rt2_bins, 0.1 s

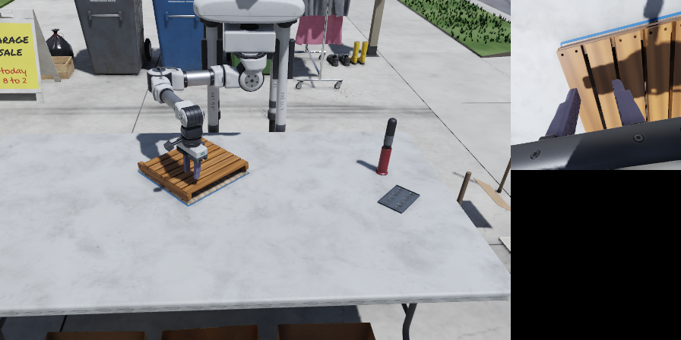R 645 -221 860, -5 -5 -100, -74 -67 7, 42. Base. Camera 1972 -102 1727, -84 7 -54, 6 100 2

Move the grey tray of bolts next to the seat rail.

0 128 131 128 128 128 128 158 128 128 128
